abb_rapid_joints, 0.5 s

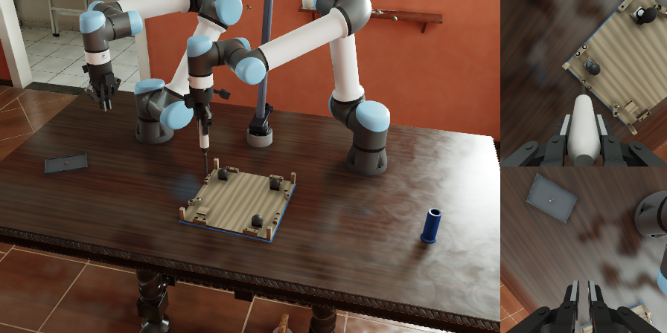R joints -35 -36 125 89 90 -95, 338 -450 276, 0 0 -100, -87 50 0, 11. L joints 51 14 92 107 90 3, 319 -117 225, 1 0 -100, 75 66 1, 29. Camera 1724 401 1075, -80 -20 -56, -25 97 1
T_ROB_R: MoveAbsJ [-34.7,-35.6,124.5,88.9,89.8,-94.7], vmax, fine, tool0;
T_ROB_R: g_MoveTo 11.3;
T_ROB_L: MoveAbsJ [51.5,14.0,92.5,107.1,90.4,2.8], vmax, fine, tool0;
T_ROB_L: g_MoveTo 29.5;

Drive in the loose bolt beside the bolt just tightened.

T_ROB_L: MoveAbsJ [51.4,13.7,93.2,107.5,90.4,2.8], vmax, fine, tool0;
T_ROB_L: g_MoveTo 19.8;
